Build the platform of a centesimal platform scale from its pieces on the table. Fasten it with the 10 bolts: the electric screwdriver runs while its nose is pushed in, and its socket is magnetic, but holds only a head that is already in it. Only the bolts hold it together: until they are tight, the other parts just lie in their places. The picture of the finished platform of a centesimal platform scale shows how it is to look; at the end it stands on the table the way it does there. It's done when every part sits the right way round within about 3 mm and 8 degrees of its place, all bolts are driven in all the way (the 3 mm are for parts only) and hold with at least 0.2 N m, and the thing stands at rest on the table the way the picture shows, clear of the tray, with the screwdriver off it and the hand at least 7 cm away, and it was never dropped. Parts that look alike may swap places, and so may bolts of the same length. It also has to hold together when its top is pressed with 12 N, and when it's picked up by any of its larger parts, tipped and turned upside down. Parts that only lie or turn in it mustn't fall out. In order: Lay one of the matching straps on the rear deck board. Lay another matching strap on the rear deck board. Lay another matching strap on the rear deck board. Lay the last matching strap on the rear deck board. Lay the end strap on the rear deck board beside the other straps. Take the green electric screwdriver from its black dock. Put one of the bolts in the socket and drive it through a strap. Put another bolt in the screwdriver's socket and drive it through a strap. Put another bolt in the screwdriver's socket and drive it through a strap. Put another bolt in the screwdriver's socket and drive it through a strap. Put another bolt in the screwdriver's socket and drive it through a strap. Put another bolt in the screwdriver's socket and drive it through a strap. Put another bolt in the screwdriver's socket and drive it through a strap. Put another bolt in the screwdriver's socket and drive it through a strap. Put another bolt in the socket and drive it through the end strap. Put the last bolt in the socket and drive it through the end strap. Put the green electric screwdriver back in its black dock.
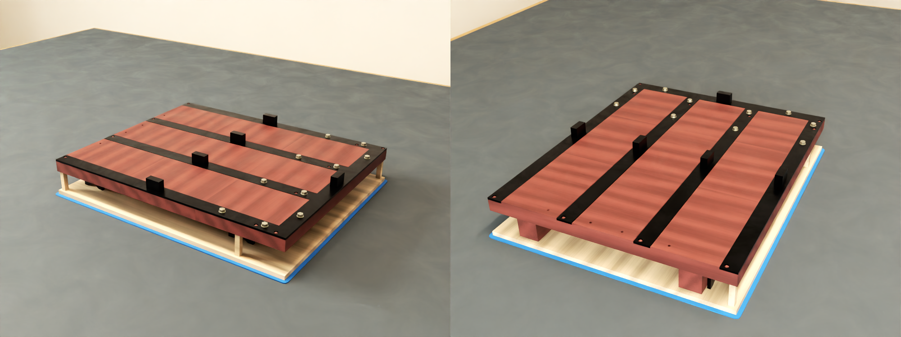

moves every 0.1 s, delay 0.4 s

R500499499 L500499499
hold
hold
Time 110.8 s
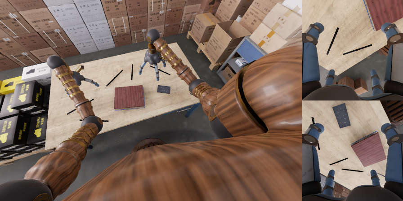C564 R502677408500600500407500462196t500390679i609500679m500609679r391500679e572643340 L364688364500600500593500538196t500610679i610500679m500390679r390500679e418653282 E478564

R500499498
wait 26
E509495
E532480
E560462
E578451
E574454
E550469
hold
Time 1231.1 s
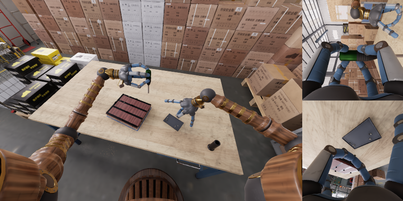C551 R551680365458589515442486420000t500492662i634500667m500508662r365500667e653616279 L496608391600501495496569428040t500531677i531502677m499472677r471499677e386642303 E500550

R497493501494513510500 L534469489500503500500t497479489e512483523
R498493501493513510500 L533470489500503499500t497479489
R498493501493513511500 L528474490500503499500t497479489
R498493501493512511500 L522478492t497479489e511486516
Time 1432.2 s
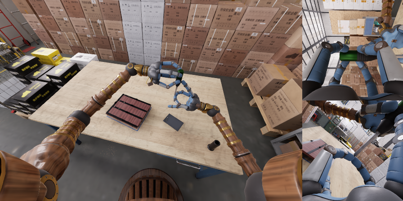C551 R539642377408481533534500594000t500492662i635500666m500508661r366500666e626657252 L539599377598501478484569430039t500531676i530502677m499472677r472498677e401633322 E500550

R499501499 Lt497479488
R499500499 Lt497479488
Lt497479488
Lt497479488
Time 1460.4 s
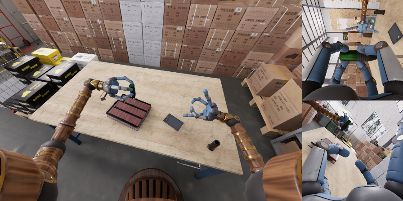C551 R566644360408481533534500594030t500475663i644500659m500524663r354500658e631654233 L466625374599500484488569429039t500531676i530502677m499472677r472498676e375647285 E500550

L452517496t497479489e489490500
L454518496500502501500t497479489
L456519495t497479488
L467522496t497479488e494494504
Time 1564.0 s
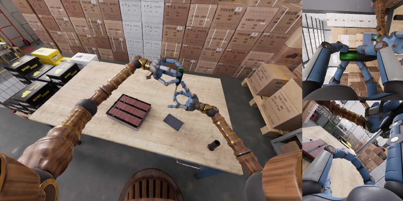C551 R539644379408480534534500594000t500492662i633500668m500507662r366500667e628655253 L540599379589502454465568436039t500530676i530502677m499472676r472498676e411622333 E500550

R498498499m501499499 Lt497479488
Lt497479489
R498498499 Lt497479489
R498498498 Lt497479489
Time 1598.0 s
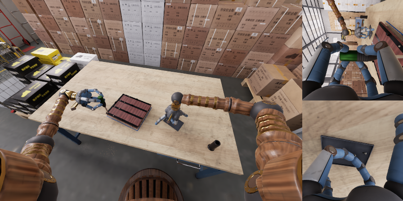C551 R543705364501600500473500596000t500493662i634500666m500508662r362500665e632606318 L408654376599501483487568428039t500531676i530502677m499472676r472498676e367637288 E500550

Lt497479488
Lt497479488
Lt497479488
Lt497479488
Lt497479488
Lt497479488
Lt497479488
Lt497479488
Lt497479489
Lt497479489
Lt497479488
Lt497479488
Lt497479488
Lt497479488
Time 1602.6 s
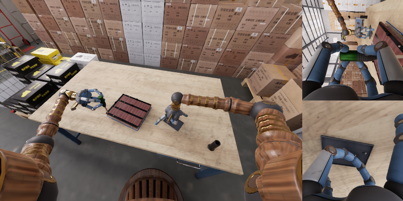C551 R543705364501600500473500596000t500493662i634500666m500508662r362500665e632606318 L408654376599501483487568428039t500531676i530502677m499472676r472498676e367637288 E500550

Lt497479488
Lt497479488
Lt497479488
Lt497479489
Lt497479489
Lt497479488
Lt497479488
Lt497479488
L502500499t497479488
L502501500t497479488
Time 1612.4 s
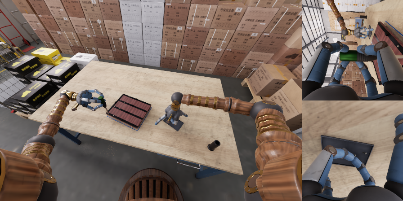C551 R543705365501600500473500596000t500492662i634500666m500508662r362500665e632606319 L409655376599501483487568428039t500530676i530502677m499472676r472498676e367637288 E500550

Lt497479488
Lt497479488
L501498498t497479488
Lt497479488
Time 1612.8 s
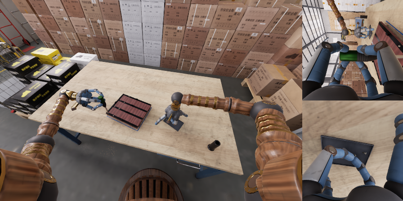C551 R543705365501600500473500596000t500492662i634500666m500508662r362500665e632606318 L409654376599501483487568428039t500530676i530502677m499472676r472498676e367637288 E500550

Lt497479488
Lt497479488
Lt497479488
Lt497479488
Lt497479488
Lt497479488
Lt497479488
Lt497479488
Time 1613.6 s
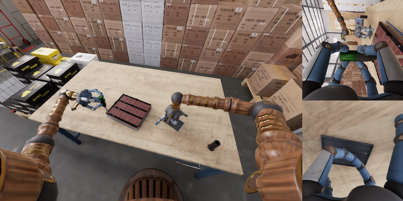C551 R543705364501600500473500596000t500492662i634500666m500508662r362500665e632606318 L409654376599501483487568428039t500530676i530502677m499472676r472498676e367637288 E500550

Lt497479488
Lt497479488
Lt497479488
Lt497479488
Lt497479488
Lt497479488
Lt497479488
Lt497479488
Lt497479488
Lt497479488
Lt497479489
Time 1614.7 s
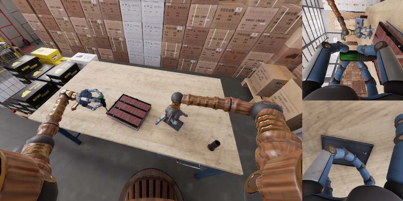C551 R543705364501600500473500596000t500492662i634500666m500508662r362500665e632606318 L409654376599501483487568428039t500530676i530502677m499472676r472498676e367637288 E500550

Lt497479489
Lt497479488
Lt497479488
Lt497479488
Lt497479488
Lt497479488
Lt497479488
Lt497479488
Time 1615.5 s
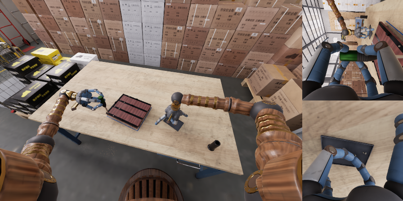C551 R543705364501600500473500596000t500492662i634500666m500508662r362500665e632606318 L409654376599501483487568428039t500530676i530502677m499472676r472498676e367637288 E500550

Lt497479488
Lt497479488
Lt497479488
Lt497479488
Lt497479488
Lt497479488
Lt497479489
Lt497479489
Lt497479488
Lt497479488
Lt497479488
Lt497479488
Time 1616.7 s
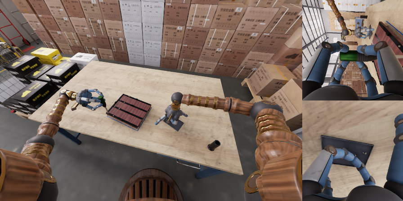C551 R543705364501600500473500596000t500492662i634500666m500508662r362500665e632606318 L409654376599501483487568428039t500530676i530502677m499472676r472498676e367637288 E500550

Lt497479488
Lt497479488
Lt497479488
Lt497479488
Lt497479488
Lt497479488
Lt497479489
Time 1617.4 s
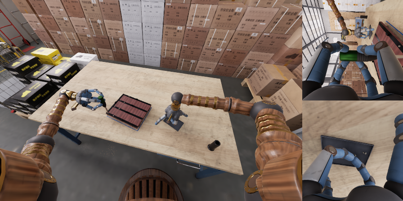C551 R543705364501600500473500596000t500492662i634500666m500508662r362500665e632606318 L409654376599501483487568428039t500530676i530502677m499472676r472498676e367637288 E500550

Lt497479489
Lt497479488
Lt497479488
Lt497479488
Lt497479488
L501500499t497479488
L501501499t497479488
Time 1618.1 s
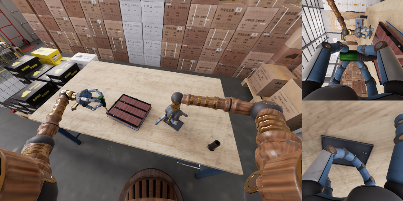C551 R543705364501600500473500596000t500492662i634500666m500508662r362500665e632606318 L409654376599501483487568428039t500531676i530502677m499472676r472498676e367637288 E500550

L501501499t497479488
L501500499t497479489
L501500498t497479489
Lt497479488
Lt497479488
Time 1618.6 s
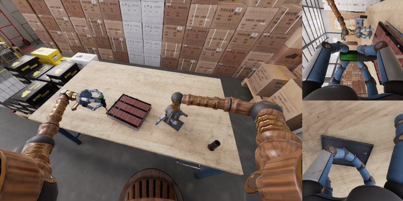C551 R543705364501600500473500596000t500492662i634500666m500508662r362500665e632606318 L408655376599501483487568428039t500530676i530502677m499472676r472498676e367637288 E500550

L502498499t497479488
L501499500t497479488
Lt497479488
L501498498t497479489
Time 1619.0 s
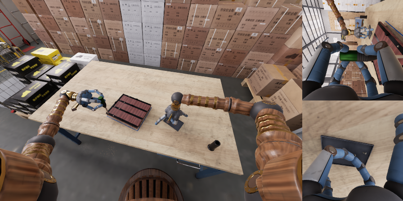C551 R543705365501600500473500596000t500492662i634500666m500508662r362500665e632606318 L408655376599501483487568428039t500530676i530502677m499472676r472498676e367637288 E500550

L502498497t497479489
L502498499t497479488
L501498501t497479488
L500498500t497479488
L500498497t497479488
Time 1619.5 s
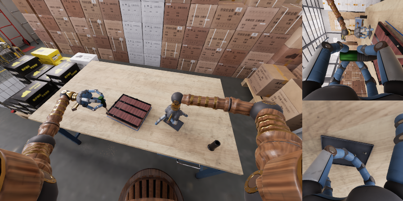C551 R543705364501600500473500596000t500492662i634500666m500508662r362500665e632606318 L409655376599501483487568428039t500531676i530502677m499472676r472498676e367637288 E500550

L502499497t497479488
L503499499t497479489
L502499501t497479489
L499499501t497479489
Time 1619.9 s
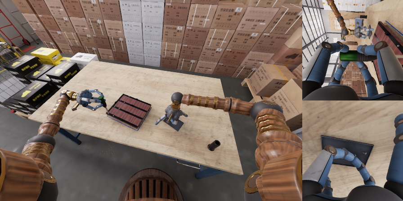C551 R543705364501600500473500596000t500492662i634500666m500508662r362500665e632606318 L409655376599501483487568428039t500531676i530502677m499472676r472498676e368637289 E500550

L499498498t497479488m519531479
L501498496t497479488
L503498498t497479488
L502498501t497479489
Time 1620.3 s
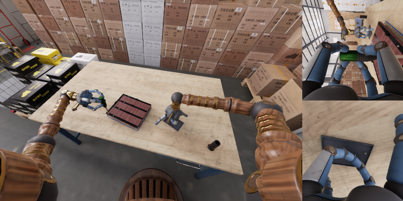C551 R543705365501600500473500596000t500492662i634500666m500508662r362500665e632606318 L409656377599501483487568428039t500531676i530502677m499472676r472498676e368637289 E500550

L500498500t497479489
L498499497t497479488
L501499496t497479488e498498501
L504499497t497479488
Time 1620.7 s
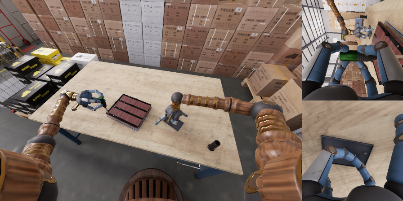C551 R543705364501600500473500596000t500492662i634500666m500508662r362500665e632606318 L409656376599501483487568428039t500531676i530502677m499473676r472498676e368637288 E500550

L502499499t497479488
L500500500t497479489
Lt497479489
Lt497479488
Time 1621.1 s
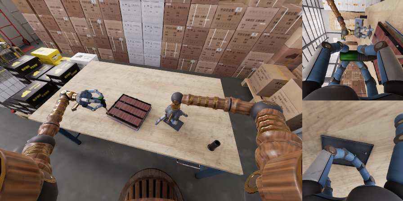C551 R543705364501600500473500596000t500492662i634500666m500508662r362500665e632606318 L408656376599501483487568428039t500531676i530502677m499473676r472498676e367637288 E500550

Lt497479488
Lt497479488
Lt497479488
Lt497479488
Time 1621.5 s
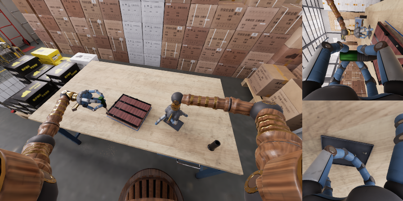C551 R543705364501600500473500596000t500492662i634500666m500508662r362500665e632606318 L409656376599501483487568428039t500531676i530502677m499473676r472498676e367637288 E500550

Lt497479488
Lt497479488
Lt497479488
Lt497479488
Lt497479488
Lt497479488
Lt497479488
Lt497479488
Lt497479488
Lt497479488m519531480
Lt497479488
Lt497479488
Lt497479488
Lt497479488
Lt497479488
Lt497479488
Lt497479488
Lt497479488
Lt497479488
Lt497479488
Lt497479488
Lt497479488
Lt497479488
Lt497479488
Lt497479488
Lt497479488
Lt497479488
Lt497479488
Lt497479488
Lt497479488
Lt497479488m519530480
Lt497479488
Lt497479488
Lt497479488
Lt497479488
Lt497479488
Lt497479488
Lt497479488
Lt497479488
Lt497479488
Lt497479488
Lt497479488
Lt497479488
Lt497479488
Lt497479488
Lt497479488
L501499499t497479488
L501501499t497479488
L501502499t497479488
L501503499t497479488
L501504498t497479488
Lt497479488
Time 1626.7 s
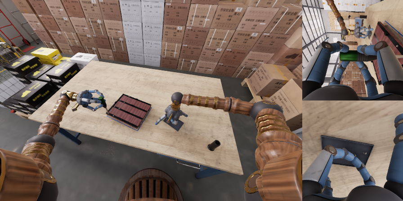C551 R543705365501600500473500596000t500492662i634500666m500508662r362500665e632606318 L409656376599501483487568428039t500531676i530502677m499473676r472498676e367637289 E500550

L501502499t497479488
L502502500t497479488
Lt497479488
L501503499t497479488
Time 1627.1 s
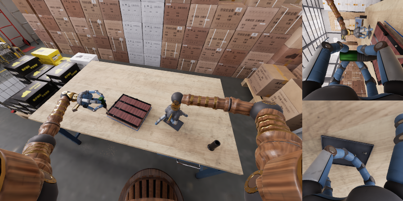C551 R543705365500600500473500596000t500492662i634500666m500508662r362500665e631606319 L408657376599500483487568428039t500530676i530502677m499472676r472498676e368637289 E500550

L501503499t497479488
L502503499t497479488
L502503499t497479488
Lt497479488
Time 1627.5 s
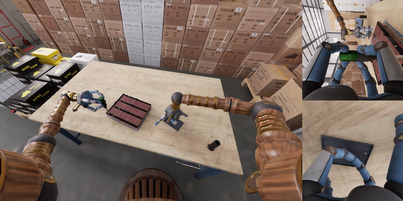C551 R543705365500600500473500596000t500492662i634500666m500508662r362500665e631606319 L408658376599500483487568428039t500530676i530502677m499472676r472498676e368637290 E500550

L501503499t497479488
Lt497479488
L501503499t497479488
Lt497479488
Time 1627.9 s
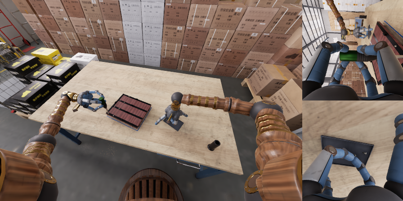C551 R543705365500600500473500596000t500492662i634500666m500508662r362500665e631606319 L409658376599500483487568428039t500530676i530502677m499472676r472498676e368637290 E500550

L501503499t497479488
Lt497479488
L501503499t497479488
L501504499t497479488
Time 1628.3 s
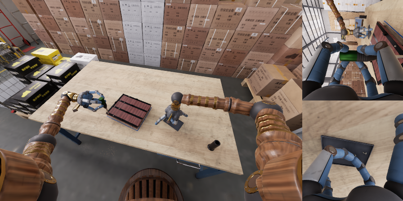C551 R543705365500600500473500596000t500492662i634500666m500508662r362500665e631606319 L408658377599500483487568428039t500530676i530502677m499472676r472498676e368637290 E500550

Lt497479488
Lt497479489
Lt497479489
Lt497479489
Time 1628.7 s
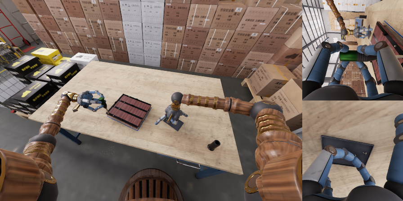C551 R543705365500600500473500596000t500492662i634500666m500508662r362500665e631606319 L408658377599500483488568428039t500530676i530502677m499472676r472498676e368637290 E500550

Lt497479488
Lt497479488
Lt497479488
Lt497479488
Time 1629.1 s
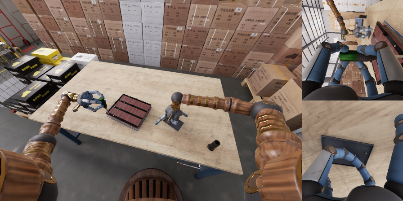C551 R543705365500600500473500596000t500492662i634500666m500508662r362500665e631606319 L408659377599500483488568428039t500530676i530502677m499472676r472497676e368637290 E500550

Lt497479488
Lt497479488
Lt497479488
Lt497479488i469480480
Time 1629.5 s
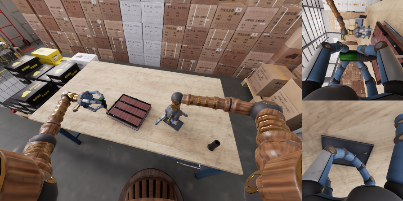C551 R543705365500600500473500596000t500492662i634500666m500508662r362500665e631606319 L408659377599500483488568428039t500530676i530502677m499472676r472498676e368637290 E500550

Lt497479488
Lt497479488
Lt497479488
Lt497479488
